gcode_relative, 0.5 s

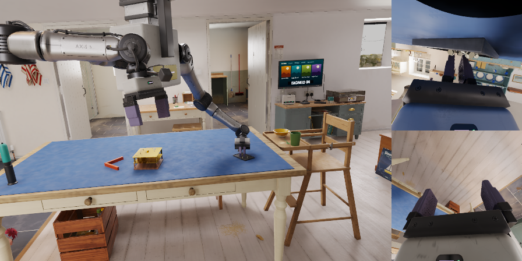R 330 -499 453, 17 -3 -98, -17 -99 0, 94. L 346 392 31, 20 -79 -57, 97 24 0, 12. Base. Camera 719 -1045 587, -41 87 -26, 91 41 -5

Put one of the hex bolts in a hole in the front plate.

T2 G91 G1 X1.0 Y-0.5 Z-4.6 A0.0 B0.0 C0.0 S22.5
